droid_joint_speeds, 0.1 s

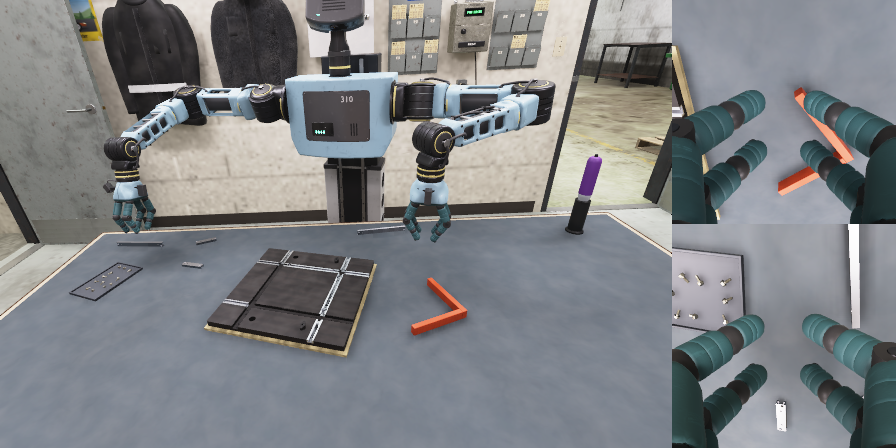R joints 64 97 -79 95 -86 63 -1, 410 -538 97, 21 4 -98, -98 2 -21, 22, tips 19 -20 131, 19 19 131, -19 19 131, -19 -20 131. L joints 102 77 -109 129 87 -82 -40, 371 278 134, 1 0 -100, 3 100 0, 22, tips 19 19 131, 19 -19 131, -19 -19 131, -19 19 131. Torso joints 655. Base. Camera 1133 282 548, -85 -25 -46, -26 96 -5

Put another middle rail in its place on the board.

[-0.14, 0.08, -0.24, -0.32, 0.36, -0.36, -0.96, 0.80, 0.000, 0.000, 0.000, 0.000, 0.000, 0.000, 0.000, 0.000, 0.000, 0.000, 0.000, 0.000, 0.01, 0.31, 0.04, 0.09, -0.02, -0.09, -0.21, 0.80, 0.000, 0.000, 0.000, 0.000, 0.000, 0.000, 0.000, 0.000, 0.000, 0.000, 0.000, 0.000, 0.000, 0.000, 0.000, 0.00]
